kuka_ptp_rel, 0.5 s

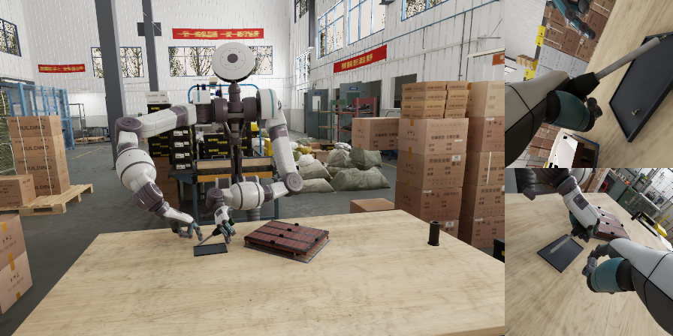R joints 86 45 -110 70 -45 61 79, 667 -289 99, 0 0 -100, -26 97 0, 0, tips 44 95 117, 40 136 149, 8 50 80. L joints 35 11 -74 96 -34 -96 52, 556 -69 42, 34 52 -78, -94 15 -30, 0, tips 48 -77 128, 30 -50 82, 8 -50 81. Torso joints 567. Base. Camera 1887 -155 630, -97 13 -19, 14 99 -3

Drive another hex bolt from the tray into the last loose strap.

R: PTP_REL {A1 0.00, A2 -0.08, A3 -0.02, A4 -0.05, A5 -0.01, A6 0.00, A7 0.06}
L: PTP_REL {A1 3.44, A2 1.71, A3 2.25, A4 3.16, A5 6.31, A6 -1.54, A7 -10.85}
L: SET_index({index_x -1.1, index_y -0.1, index_z -0.9})
